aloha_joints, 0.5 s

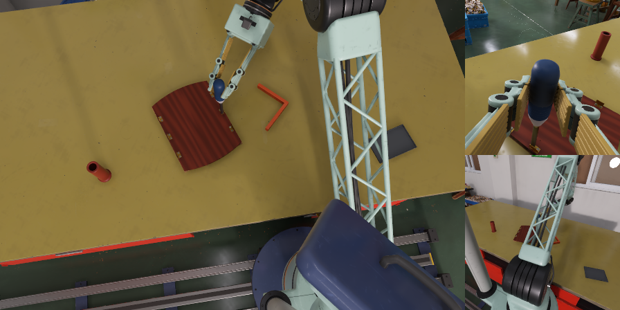R joints -7 47 93 38 91 28, 641 282 200, -68 54 -50, 63 77 -1, 35. Torso joints 25. Base. Camera 97 311 1235, 30 -3 -95, -14 -99 -1
[-0.116, 0.827, 1.618, 0.671, 1.582, 0.490, 0.20, 0.025, 0.000, 0.000, 0.000]

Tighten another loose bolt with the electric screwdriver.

[-0.114, 0.824, 1.624, 0.674, 1.580, 0.480, 0.15, 0.025, 0.000, 0.000, 0.000]
